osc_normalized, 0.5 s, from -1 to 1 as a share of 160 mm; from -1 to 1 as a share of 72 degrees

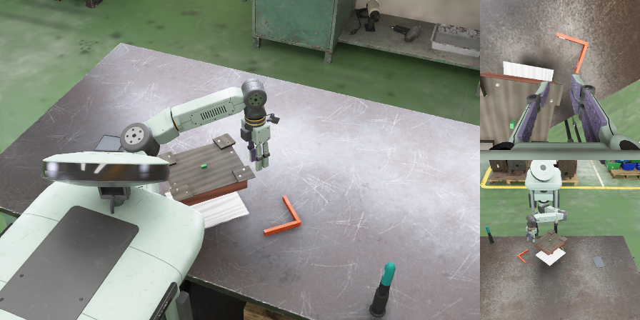R 713 -106 246, -7 -8 -99, -54 -84 10, 38. Base. Camera -470 -560 1448, 67 29 -69, 39 -92 -1

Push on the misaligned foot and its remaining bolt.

[0.294, 0.634, -0.020, -0.022, 0.004, -0.025, 0.37, 0.000, 0.000, 0.000]
